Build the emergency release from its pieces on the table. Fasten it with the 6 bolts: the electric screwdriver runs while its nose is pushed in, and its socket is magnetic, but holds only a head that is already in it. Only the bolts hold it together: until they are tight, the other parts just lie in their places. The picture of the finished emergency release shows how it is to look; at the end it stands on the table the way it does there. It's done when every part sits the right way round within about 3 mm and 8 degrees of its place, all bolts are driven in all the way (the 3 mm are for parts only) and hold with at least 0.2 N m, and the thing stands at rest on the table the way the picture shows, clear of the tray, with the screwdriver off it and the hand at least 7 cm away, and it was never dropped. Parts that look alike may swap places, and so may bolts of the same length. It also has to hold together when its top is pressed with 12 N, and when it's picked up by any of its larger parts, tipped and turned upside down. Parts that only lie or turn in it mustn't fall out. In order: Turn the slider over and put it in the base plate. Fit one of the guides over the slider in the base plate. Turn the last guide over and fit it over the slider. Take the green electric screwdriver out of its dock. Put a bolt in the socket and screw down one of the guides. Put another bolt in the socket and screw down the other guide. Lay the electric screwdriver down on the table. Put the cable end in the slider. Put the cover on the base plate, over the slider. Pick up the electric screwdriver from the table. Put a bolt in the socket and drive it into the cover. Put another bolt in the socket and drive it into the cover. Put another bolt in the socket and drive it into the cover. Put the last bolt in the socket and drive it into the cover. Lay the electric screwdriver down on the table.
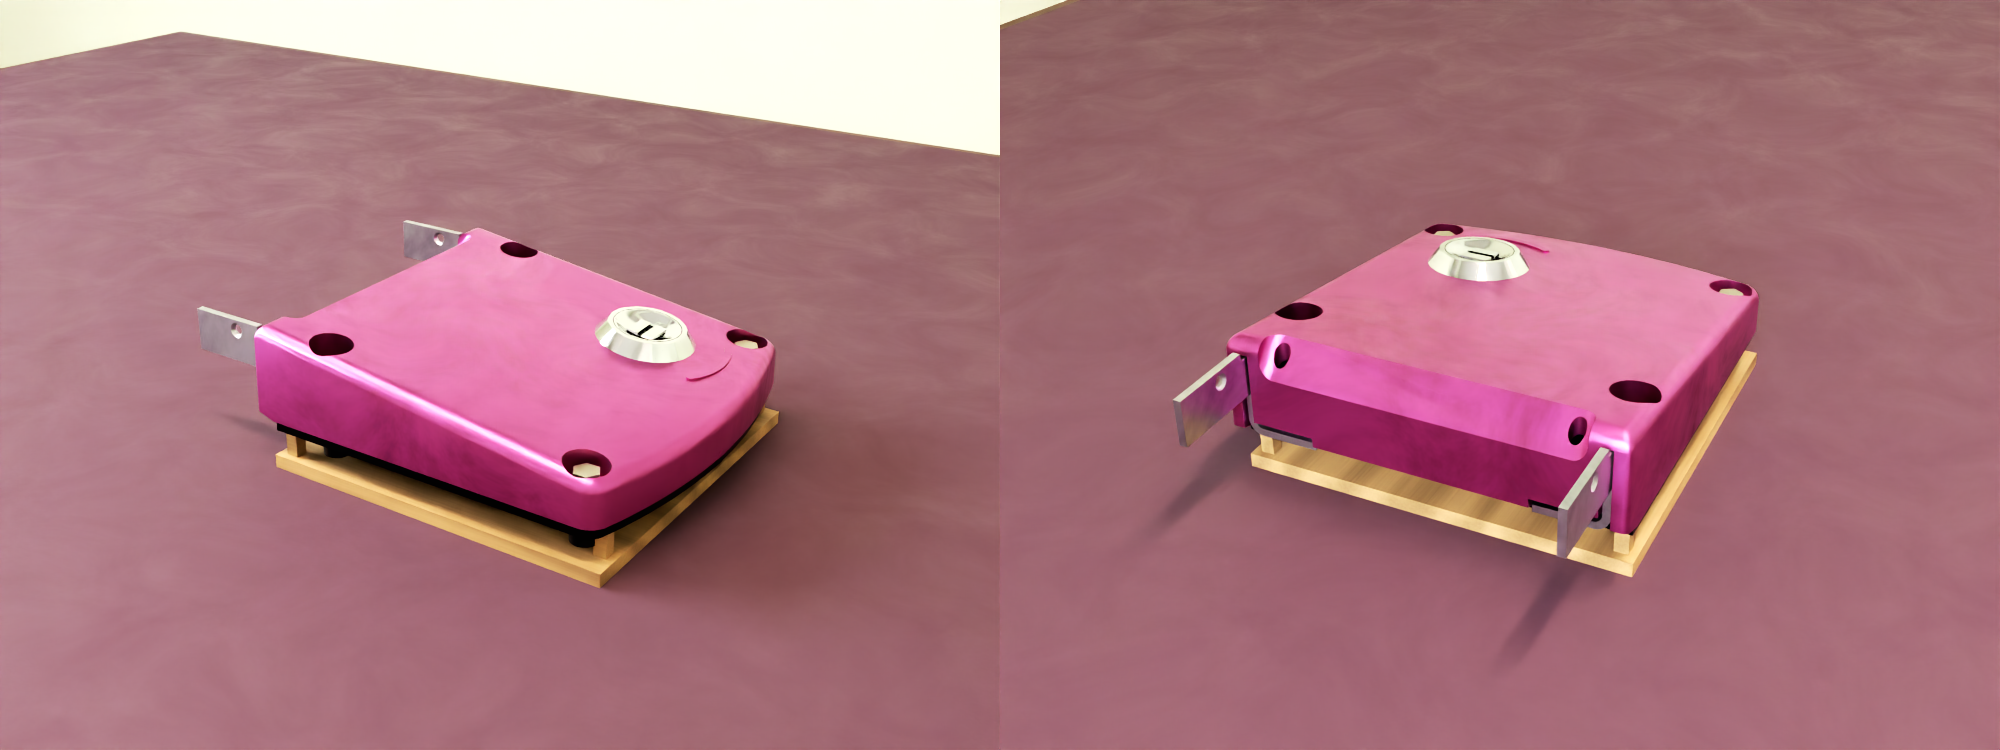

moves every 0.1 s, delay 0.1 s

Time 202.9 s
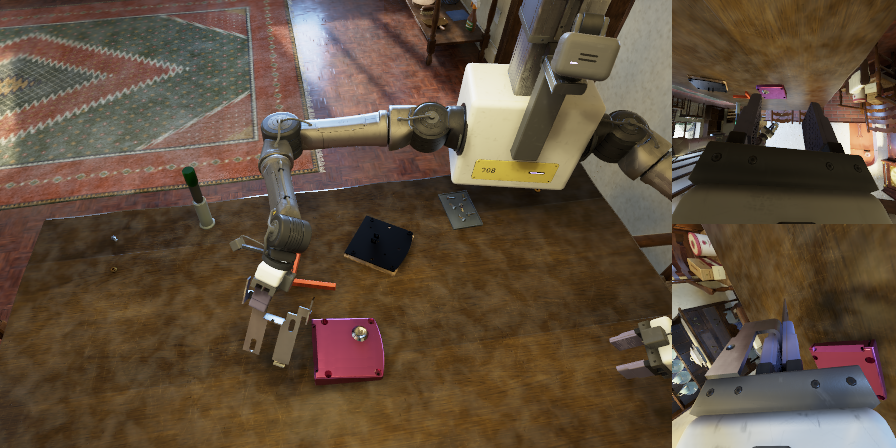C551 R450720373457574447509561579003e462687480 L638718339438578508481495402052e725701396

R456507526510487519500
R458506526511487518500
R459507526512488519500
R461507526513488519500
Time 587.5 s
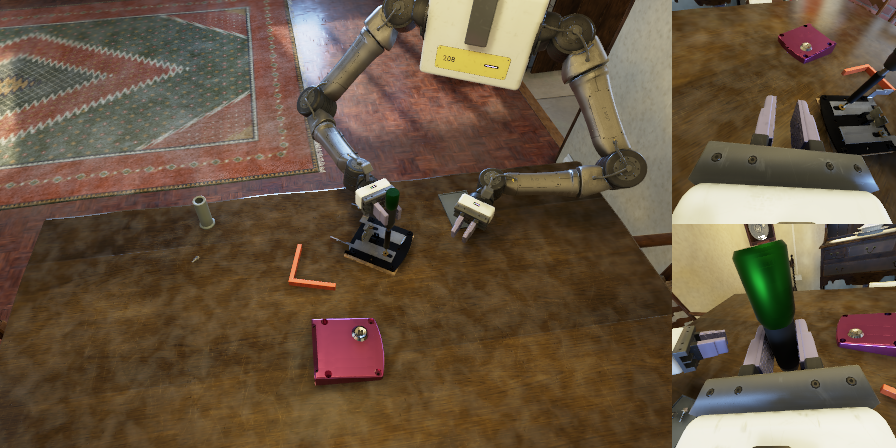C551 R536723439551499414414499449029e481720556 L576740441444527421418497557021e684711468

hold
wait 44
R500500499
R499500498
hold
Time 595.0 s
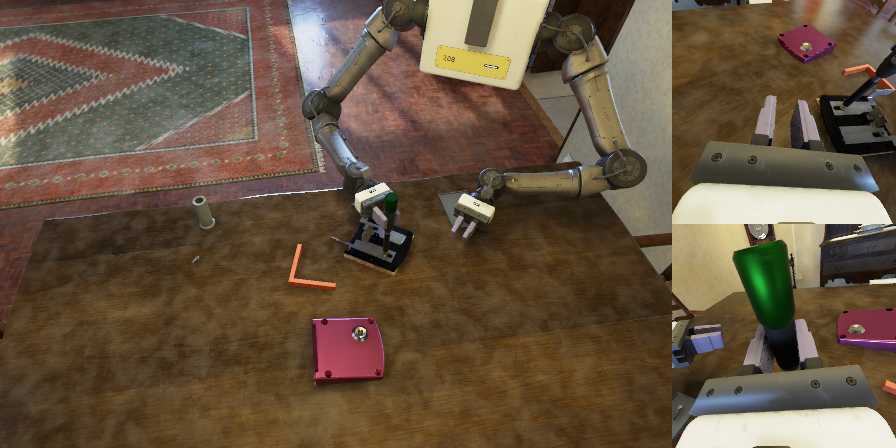C551 R535727439551499414414499449029e485724557 L576740441444527421418497557021e684711468

hold
hold
R500500499
R500502499
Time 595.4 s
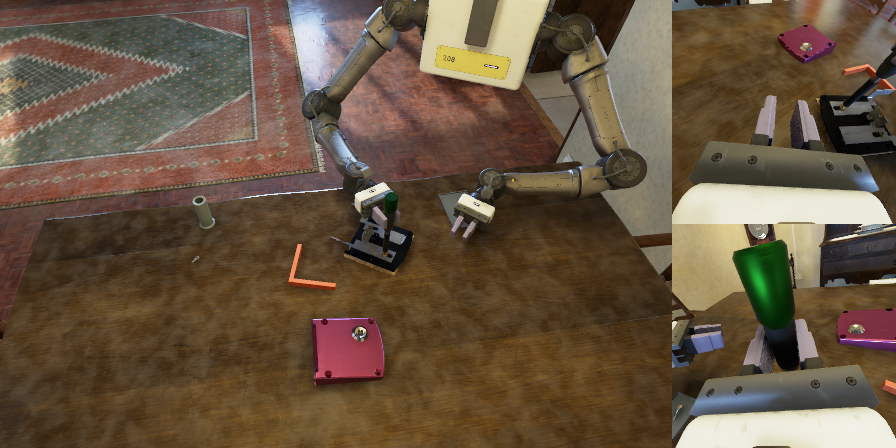C551 R535727439551499414414499449029e485724558 L576740441444527421418497557021e684711468

R500503500
hold
R500501500
hold
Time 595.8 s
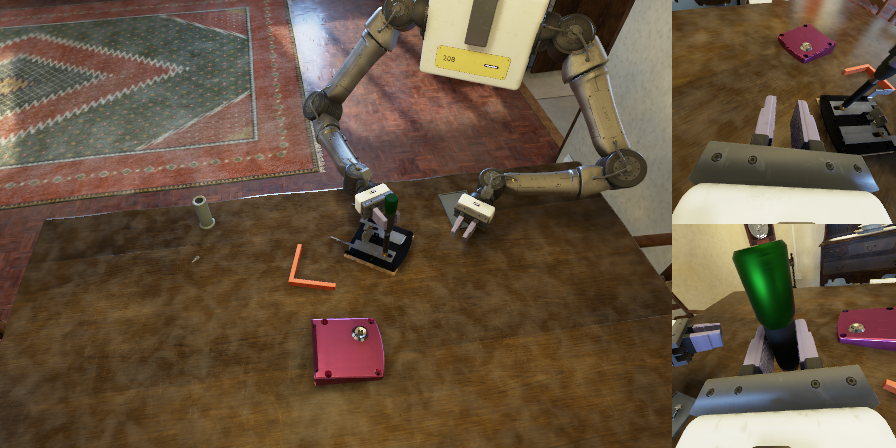C551 R535728439551499414414499449029e486725558 L576740441444527421418497557021e684711468

L500500500
hold
hold
hold
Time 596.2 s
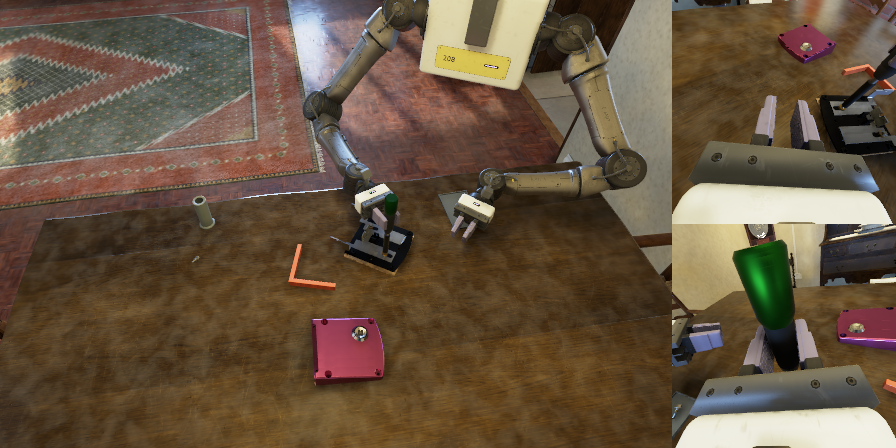C551 R535728439551499414414499449029e485725558 L576740441444527421418497557021e684711468

R500501500
R500503500
hold
hold
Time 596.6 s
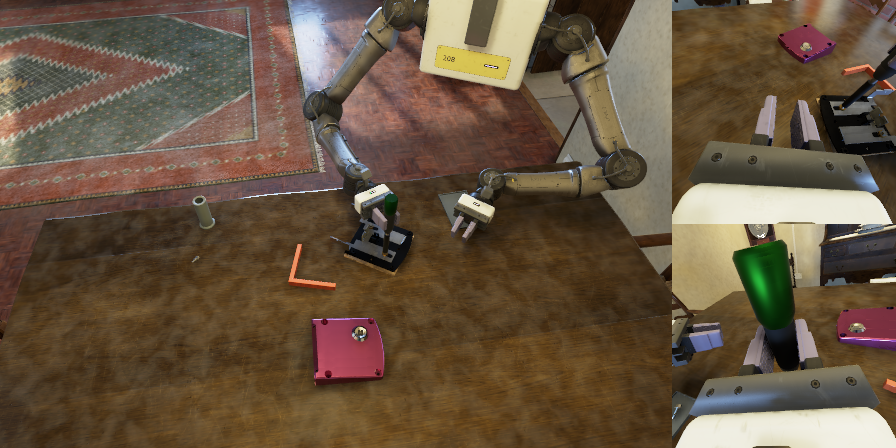C551 R535728439551499414414499449029e486725558 L576740441444527421418497557021e684711468

R500503500
hold
hold
R501503500
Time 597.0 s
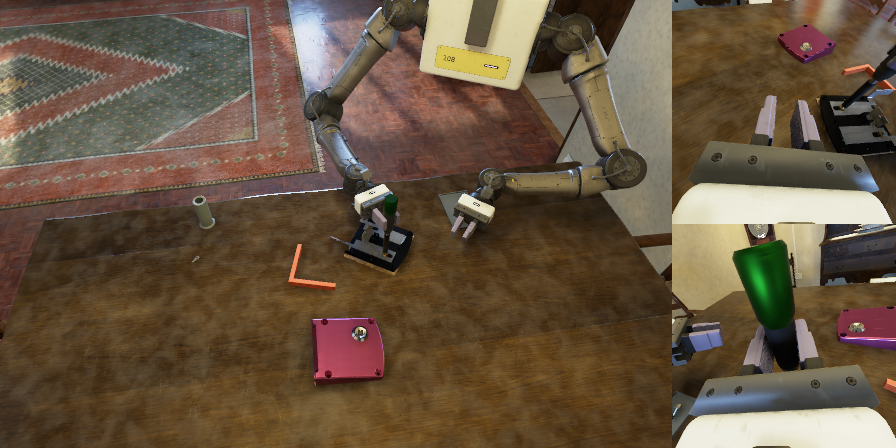C551 R535729439551499414414499449029e486726558 L576740441444527421418497557021e684711468

hold
hold
R500503500
hold
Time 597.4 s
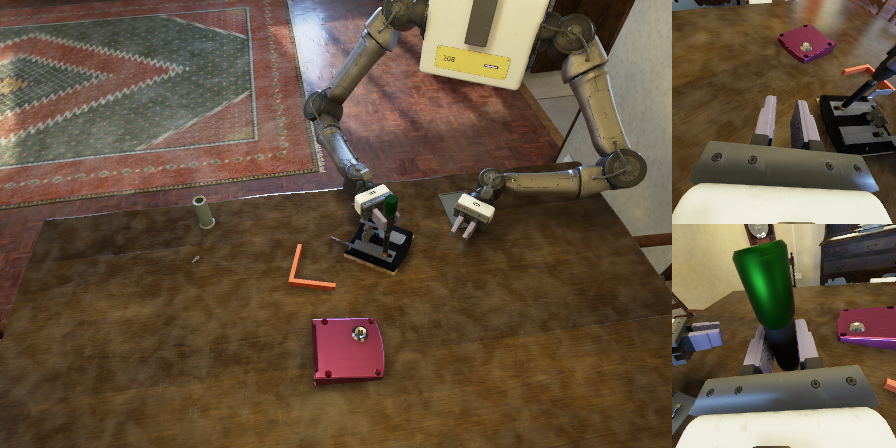C551 R535729439551499414414499449029e486725558 L576740441444527421418497557021e684711468

hold
hold
hold
R501503500
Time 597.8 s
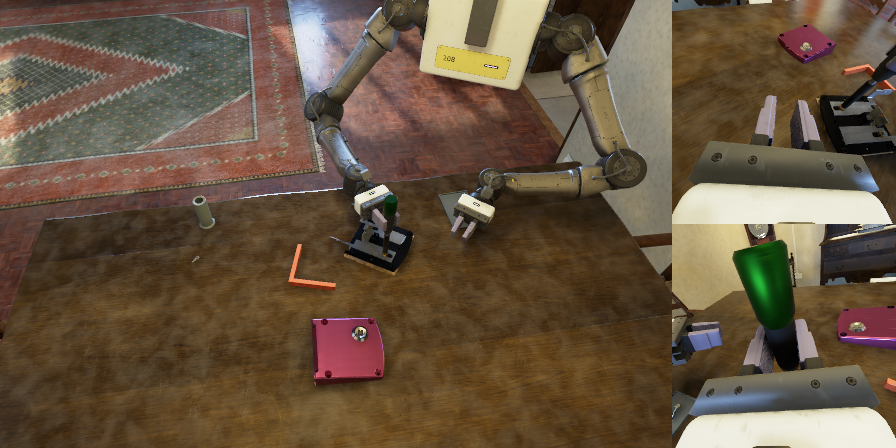C551 R535729439551499414414499449029e486726558 L576740441444527421418497557021e684711468

hold
hold
hold
hold
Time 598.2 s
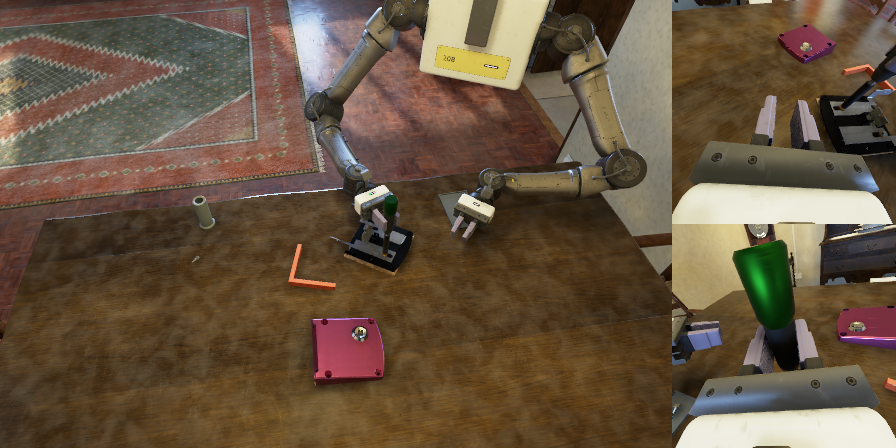C551 R535729439551499414414499449029e487726558 L576740441444527421418497557021e684711468

hold
hold
hold
R500503500
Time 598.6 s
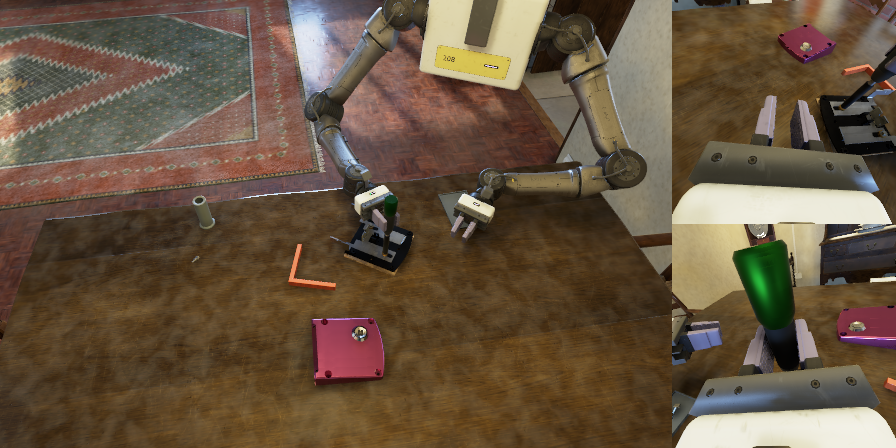C551 R535729439551499414414499449029e487726558 L576740441444527421418497557021e684711468

hold
hold
R501503500
hold
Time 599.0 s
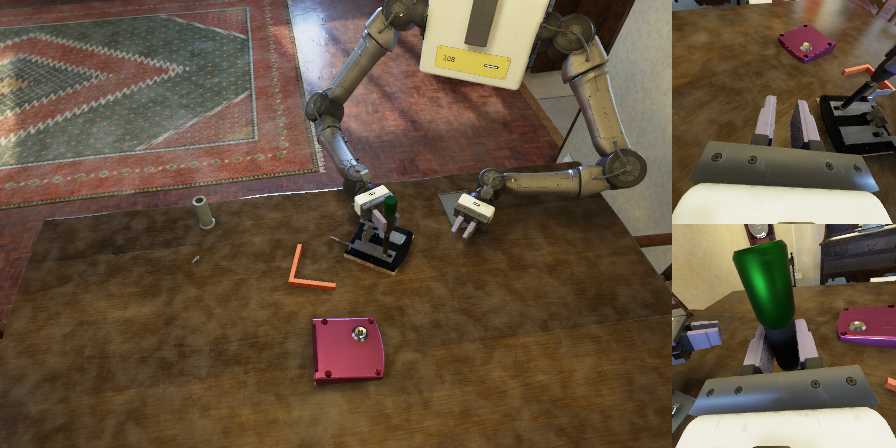C551 R535730439551499414414499449029e487726558 L576740441444527421418497557021e684711468

R501503500
R501503500
hold
R501503500
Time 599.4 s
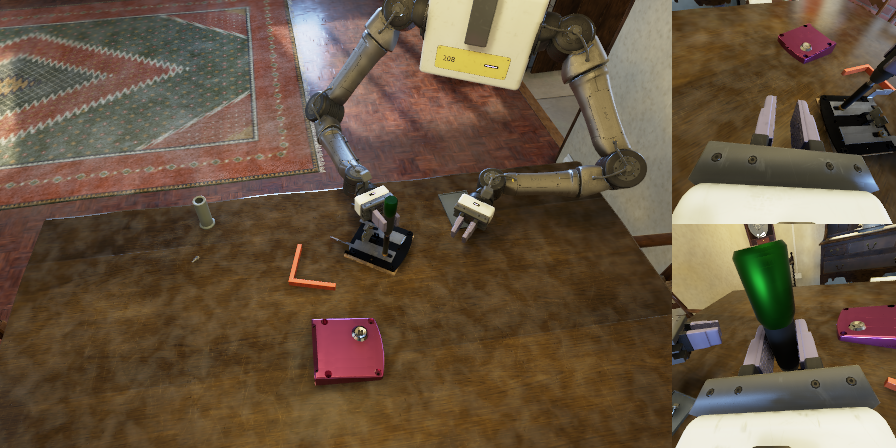C551 R535730439551499414414499449029e487727558 L576740441444527421418497557021e684711468

R500503500
hold
R501503500
hold
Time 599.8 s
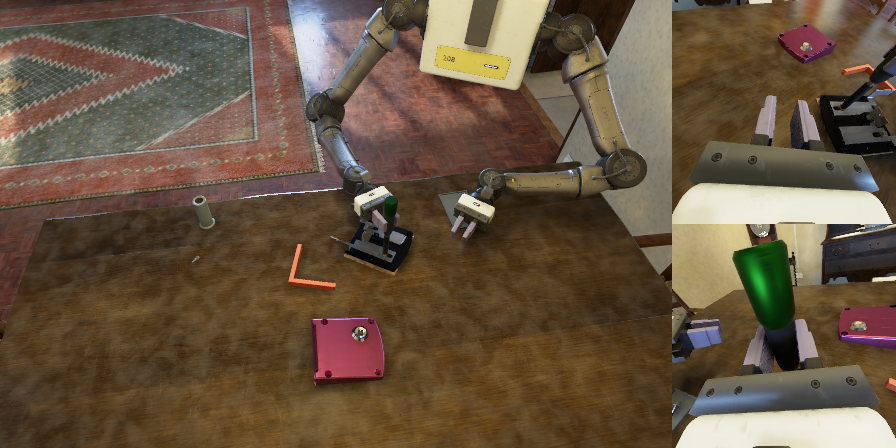C551 R535730439552499414414499448029e488727558 L576740441444527421418497557021e684711468

hold
hold
hold
R500503500
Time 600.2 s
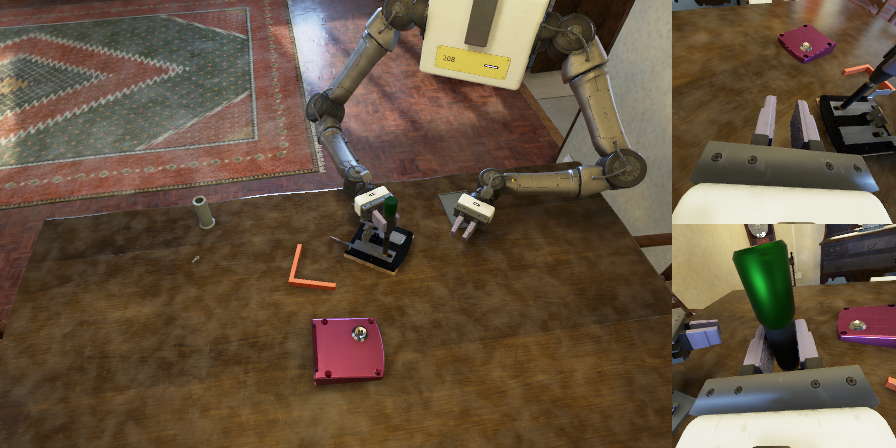C551 R535730439551499414414499449029e488727558 L576740441444527421418497557021e684711468

hold
hold
R501504500
hold
hold
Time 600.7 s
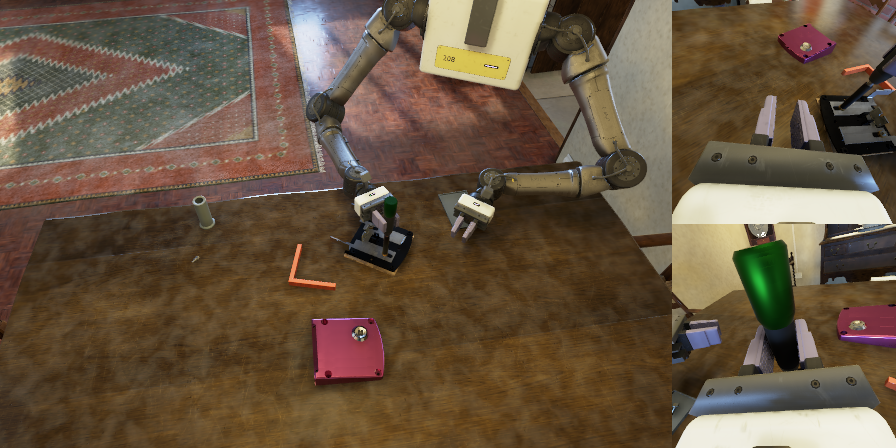C551 R535730439551499414414499449029e488727558 L576740441444527421418497557021e684711468

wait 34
R500502500
hold
R501499501
R501494501
R501487501
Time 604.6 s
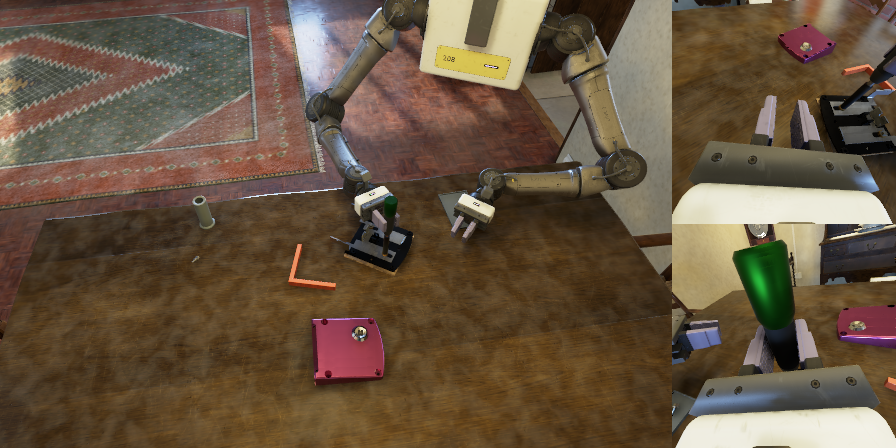C551 R535730439551499414414499449029e487727558 L576740441444527421418497557021e684711468

R500477500
R499466500500499500500
R496461500500498501500
R493467503501496505500
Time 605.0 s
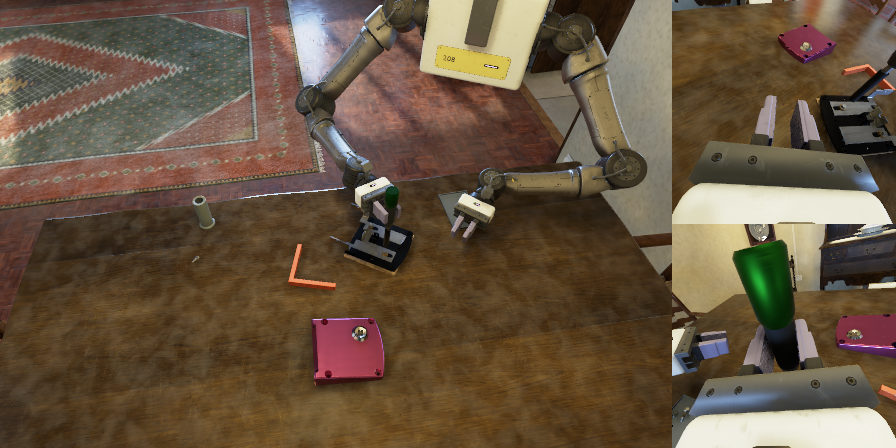C551 R535720439551499414414498449029e480719556 L576740441444527421418497557021e684711468

R487479506502492510500
R479493509503488514500
R474505510503486517500
R472512510503484519500
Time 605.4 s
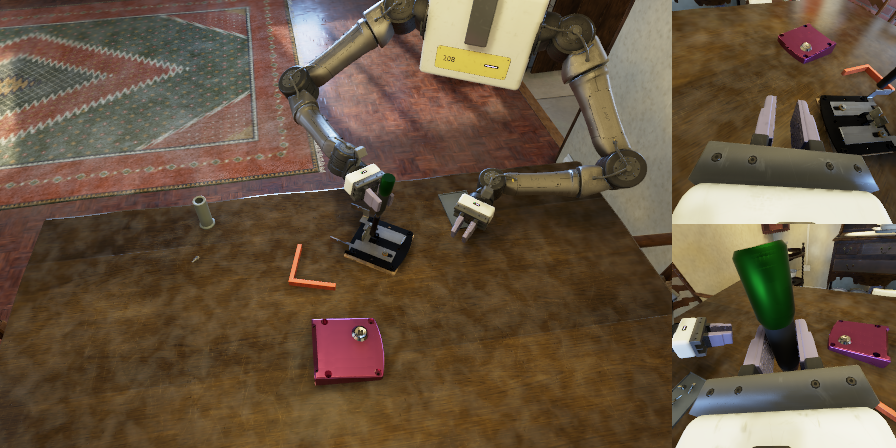C551 R527714443562513423424486436029e467700555 L576740441444527421418497557021e684711468

R471515510504484520500
R470515510504484520500
R469517511504484520500
R470519511504484520500e494483495
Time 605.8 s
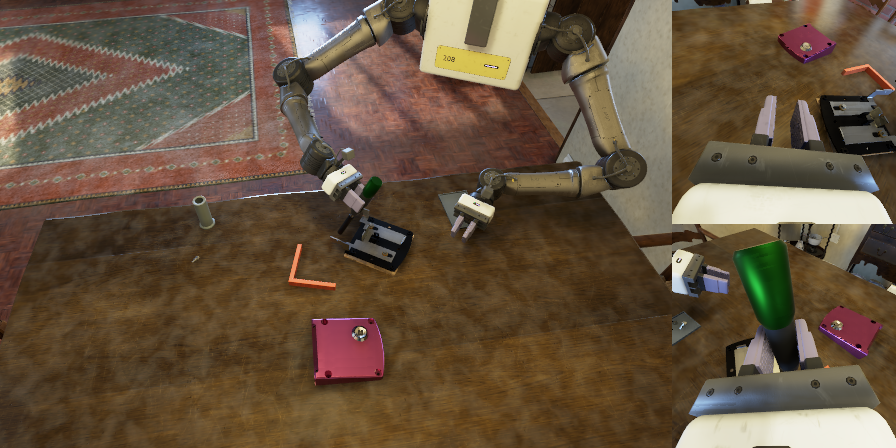C551 R516720448571534438445472422029e464696556 L576740441444527421418497557021e684711468

R471520511504484520500
R470519511504484520500
R470519511504484520500
R469520510504484520500
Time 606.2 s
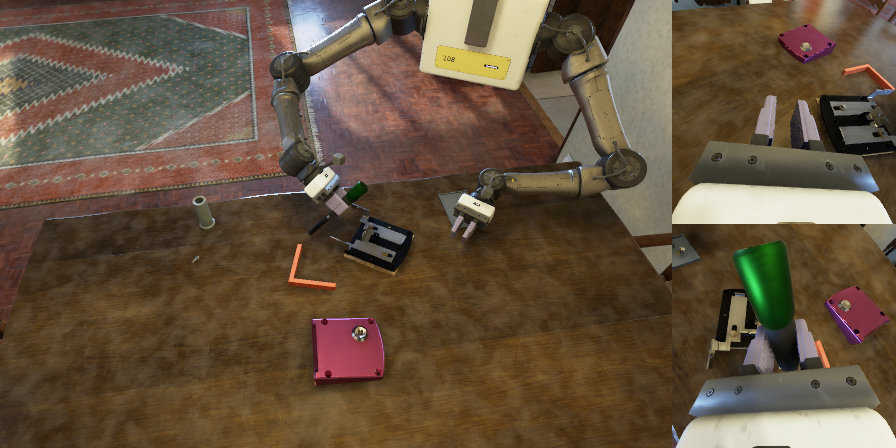C551 R502729453570558457474465410029e462690554 L576740441444527421418497557021e684711468

R468522510504484520500
R468523511504484520500
R468522512504484520500
R468523512504484521500
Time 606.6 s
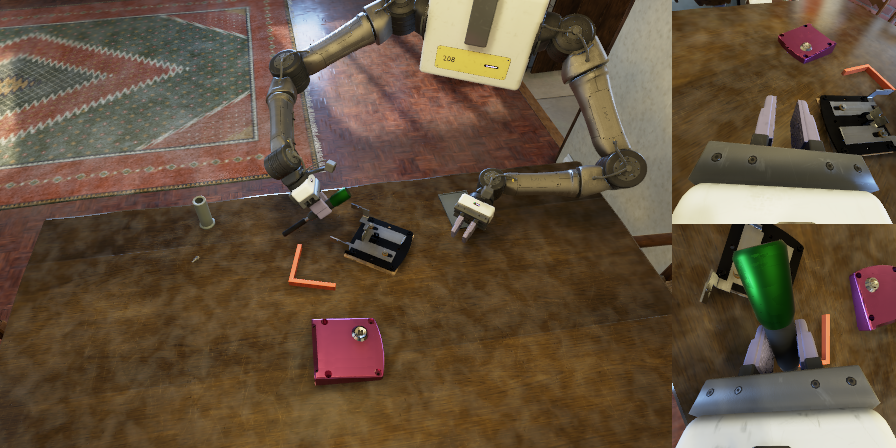C551 R488739458558578477505468405029e463686550 L576740441444527421418497557021e684711468

R467522511504484521500
R467523511504484520500
R467523512504484520500
R467526512504484520500
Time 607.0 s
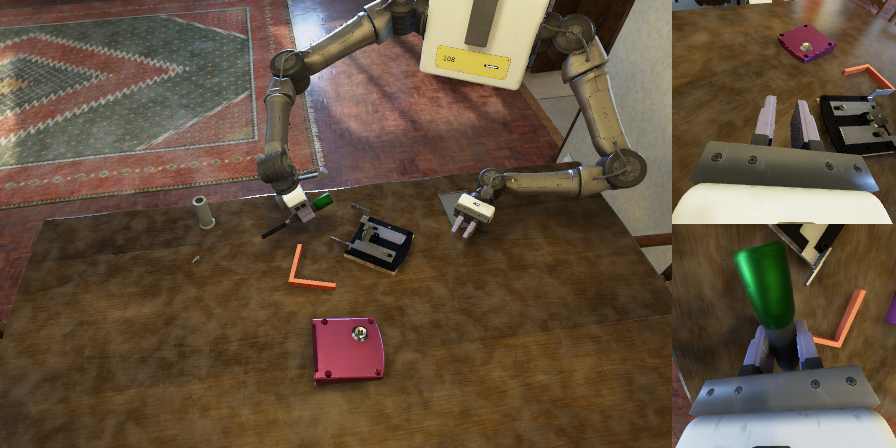C551 R473748464536593493535480409029e464684546 L576740441444527421418497557021e684711468

R467528511504484520500
R469529509503485519500
R473530507503487516500
R481530505502491512500
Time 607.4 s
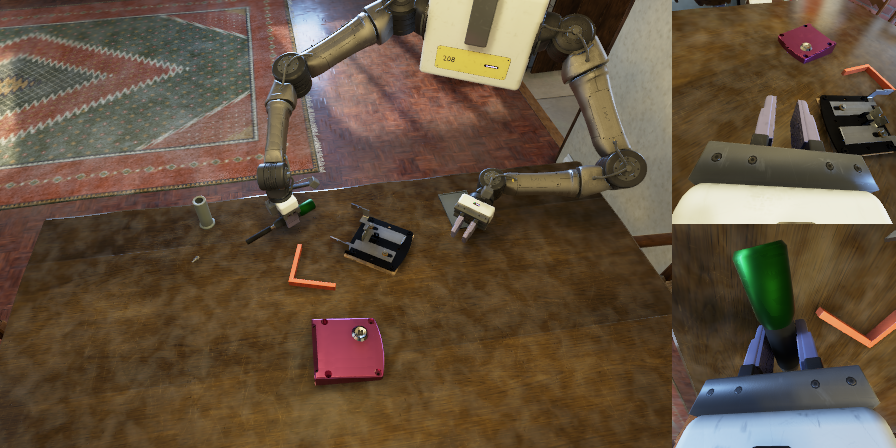C551 R459759468510599504558497418029e465684543 L576740441444527421418497557021e684711468

R489529502501495507500
R497524500
R500519500
R501513500
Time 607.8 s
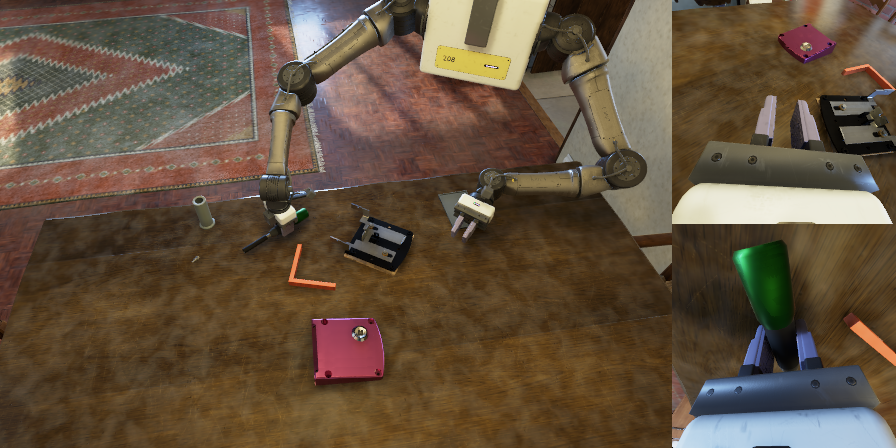C551 R454771469501600506563504422029e469690539 L576740441444527421418497557021e684711468

R500508500
R500504499
R500501499
R500500499
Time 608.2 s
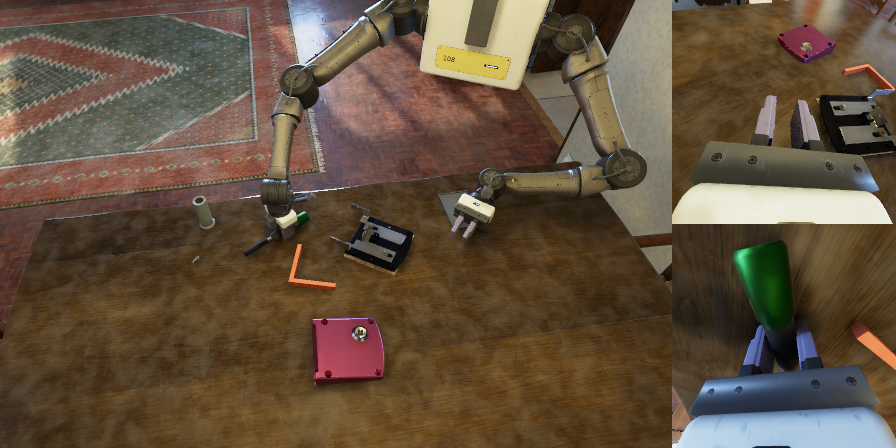C551 R454773469501600506563504422029e470691539 L576740441444527421418497557021e684711468

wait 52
R500501499500500501521
hold
hold
R500501500499500500500
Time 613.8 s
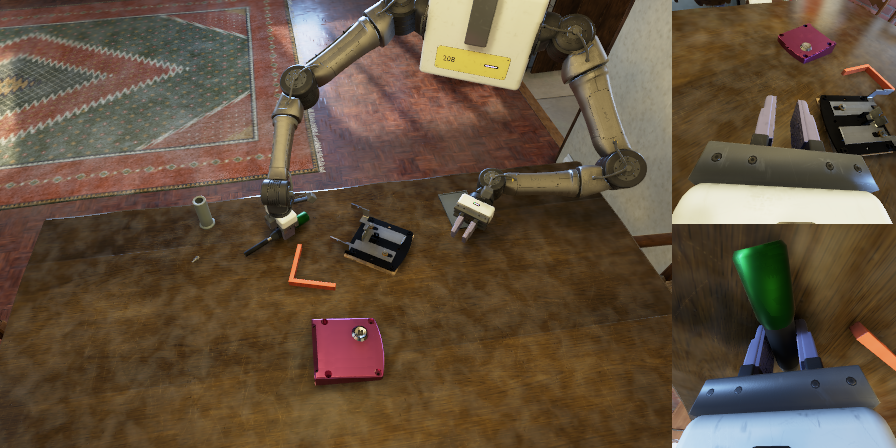C551 R454773469501600506563504422032e470691538 L576740441444527421418497557021e684711468

hold
hold
hold
R500499500 L500499500
R499498500 L500498500
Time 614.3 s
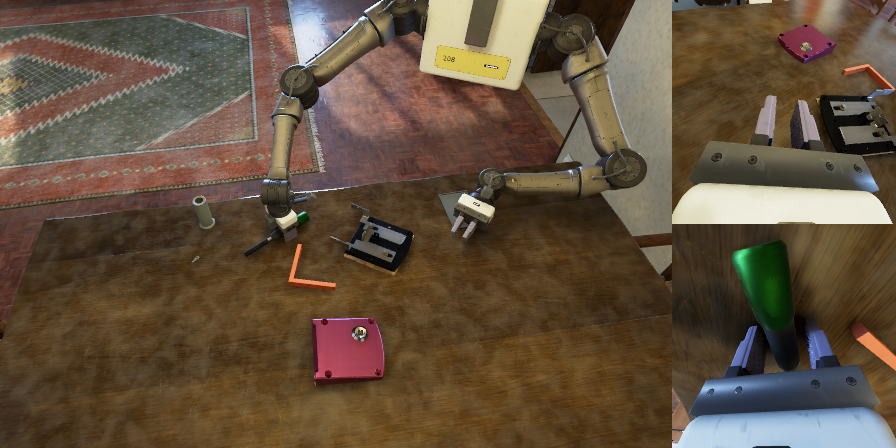C551 R455774469501600506563504422050e470691539 L576740441444527421418497557021e684711468

R499492500 L500491500
R500485500 L500482499
R500476500 L500476498
R499469500e489480507 L500475499
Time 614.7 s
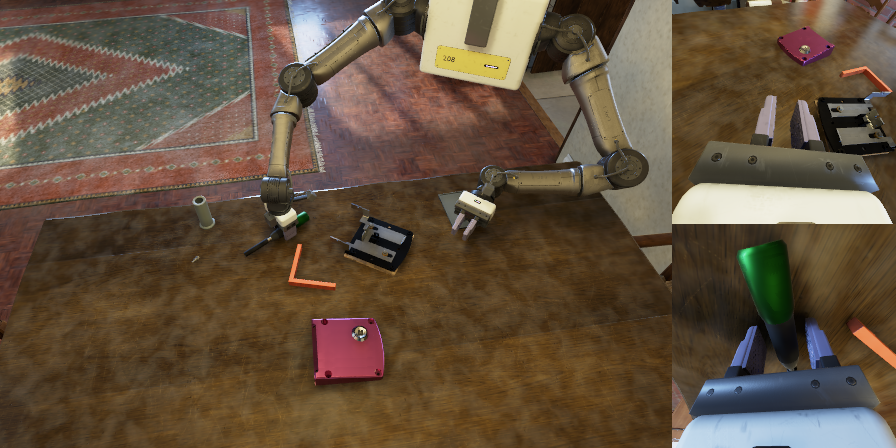C551 R454769469501600506563504422050e468688540 L576735440444527421418497557021e685708467

R499462500 L500482500
R499458500 L500491500
R500455500 L500498500
R500453501
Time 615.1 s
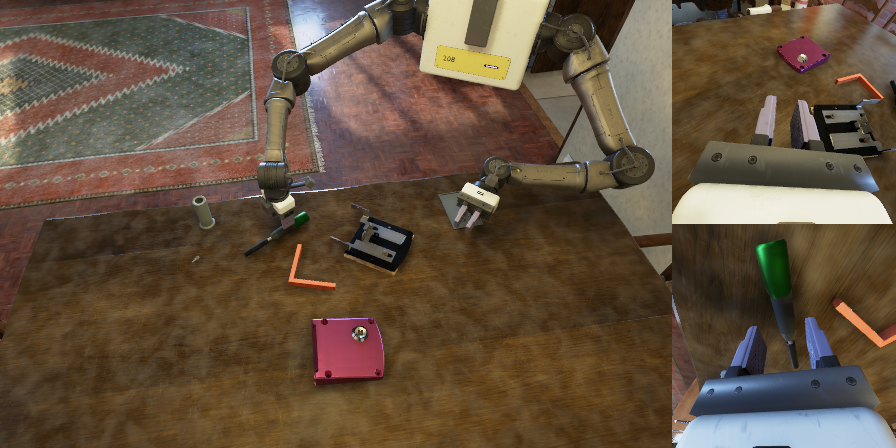C551 R454755469501600505563504422050e464681543 L576729440444527421418497557021e685706465

R500450500
R500449500
R500455499
R500464499
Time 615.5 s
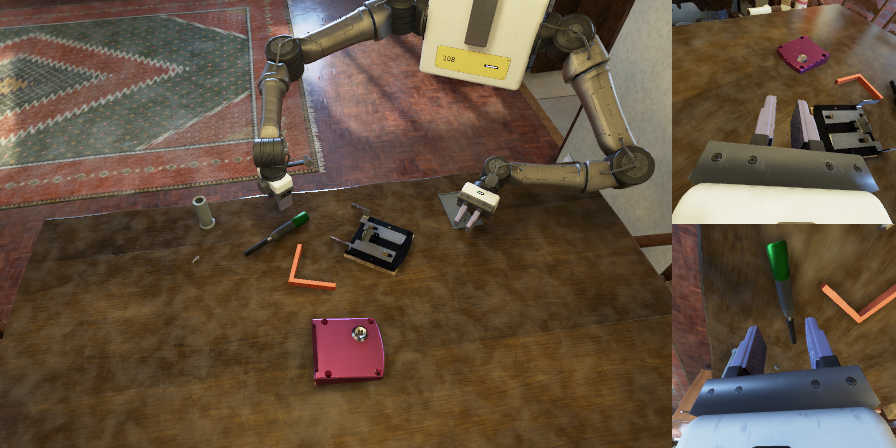C551 R454735469501600505563504422050e460672547 L576729440444527421418497557021e685706465

R500477500
R500489500
R500497500
hold
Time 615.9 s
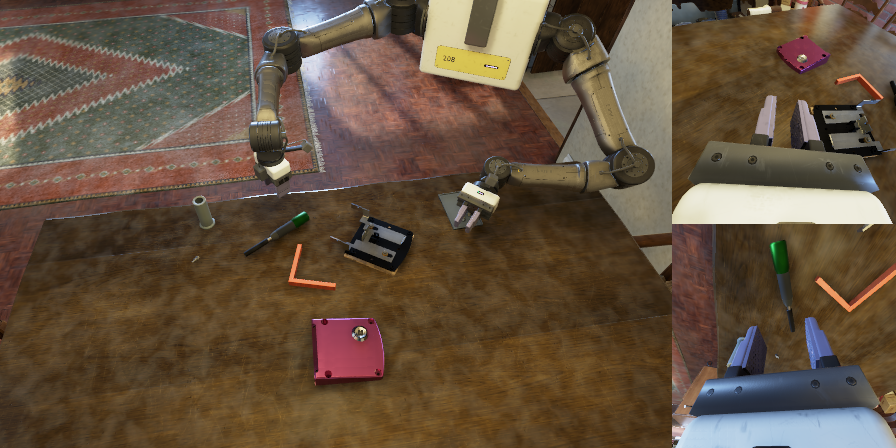C551 R454724469501600505563504422050e459667547 L576729440444527421418497557021e685706465

hold
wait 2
B501501501
B507504504
B516509508
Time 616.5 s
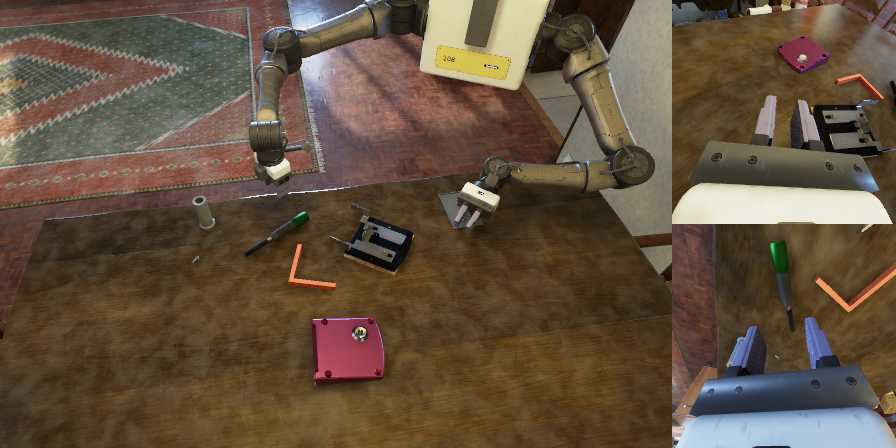C551 R454724468501600506563504422050e460667547 L576729440444527421418497557021e685706465

B526514513
B535519517
B544523522
B551526525
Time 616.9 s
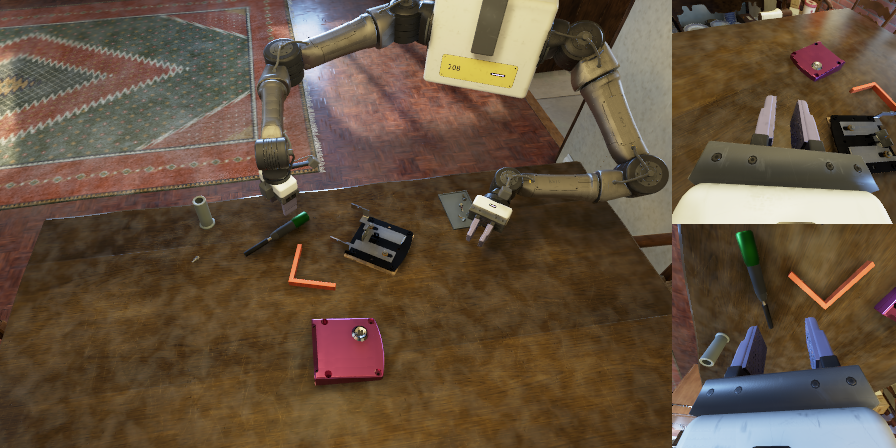C551 R460724449501600506566504425050e462667531 L583729426448527419416497554021e690706457

B556528528
R501499499 B560529529
B563528530
B564527531
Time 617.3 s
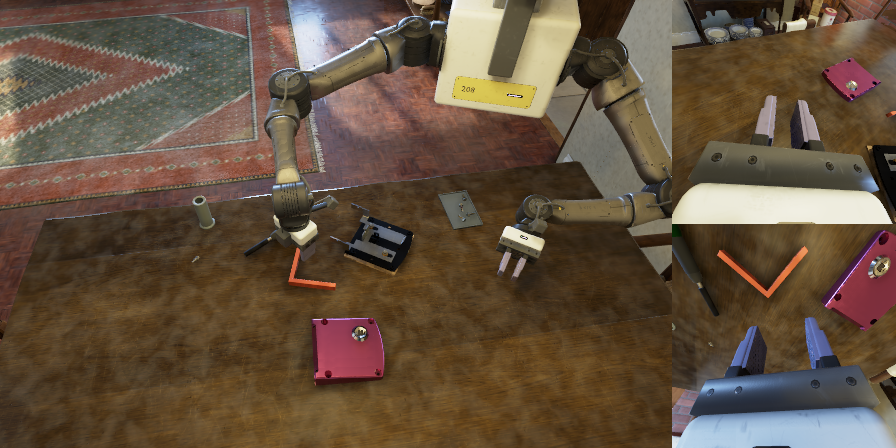C551 R474724411500600506572504431050e468667495 L598729398455527415412497547021e701706439

R499500500 B563525530
B560522528
B556519526
B550516523
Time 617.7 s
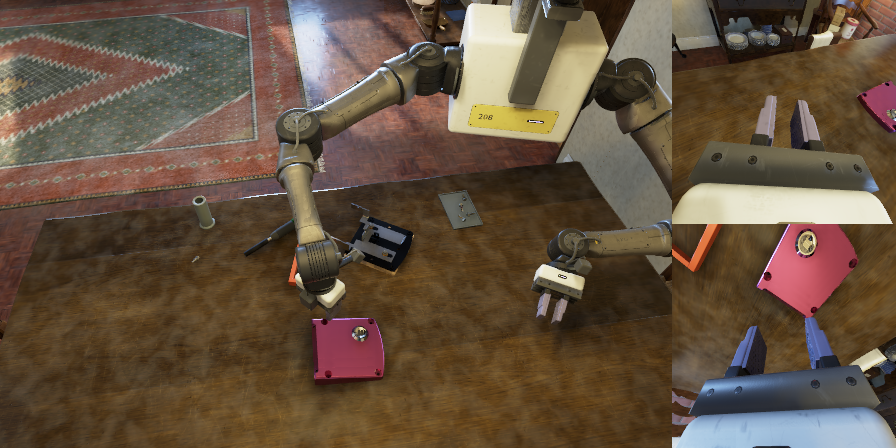C551 R489724368500600506578504438050e478667446 L614729367463527411408497538021e715706415

B541513519
B532509515
B522506511
B512503506
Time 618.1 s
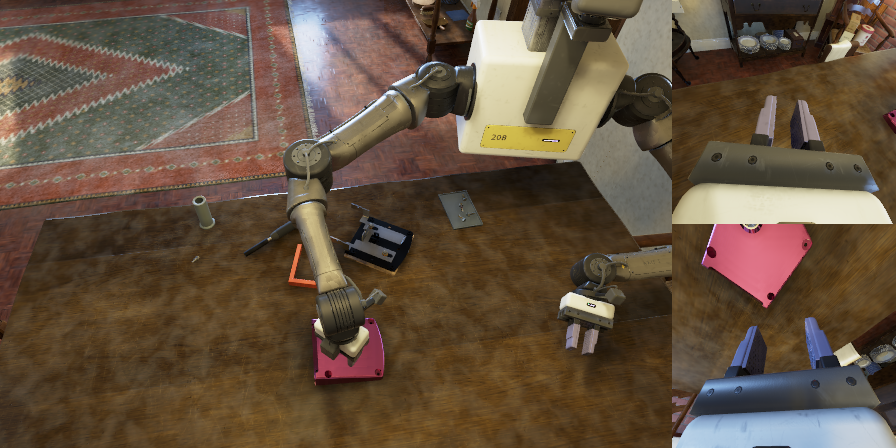C551 R497724349499600506581504441050e482667428 L622729353467527410406497534021e720706406

hold
hold
hold
hold
